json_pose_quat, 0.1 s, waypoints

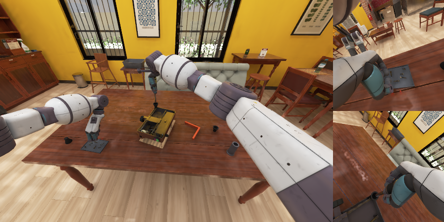R 975 90 273, -3 -11 -99, 97 25 -6, 23, tips 21 31 152, 33 74 154, 8 73 154. L 701 480 57, -2 16 -99, 99 10 0, 1, tips 24 -42 134, 27 -74 135, 9 -54 93. Base. Head 0 38. Camera 216 0 663, 79 0 -62, 0 -100 0
{"right": {"position": [0.975, 0.090, 0.273], "rotation": [0.020, 0.609, 0.791, -0.053], "gripper": 0.023, "thumb": [0.021, 0.031, 0.152], "index": [0.033, 0.074, 0.154], "middle": [0.008, 0.073, 0.154]}, "left": {"position": [0.701, 0.480, 0.057], "rotation": [0.060, -0.669, -0.739, -0.053], "gripper": 0.001, "thumb": [0.024, -0.042, 0.134], "index": [0.027, -0.074, 0.135], "middle": [0.009, -0.054, 0.093]}, "base": [0.000, 0.000, 0.000], "head": [0.000, 0.664]}

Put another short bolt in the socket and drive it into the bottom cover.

{"right": {"position": [0.974, 0.090, 0.275], "rotation": [0.017, 0.609, 0.791, -0.054], "gripper": 0.008, "thumb": [0.024, 0.051, 0.147], "index": [0.031, 0.061, 0.149], "middle": [0.009, 0.068, 0.152]}, "left": {"position": [0.700, 0.479, 0.057], "rotation": [0.060, -0.667, -0.741, -0.054], "gripper": 0.000, "thumb": [0.024, -0.043, 0.134], "index": [0.026, -0.074, 0.135]}, "base": [0.000, 0.000, 0.001], "head": [-0.002, 0.666]}
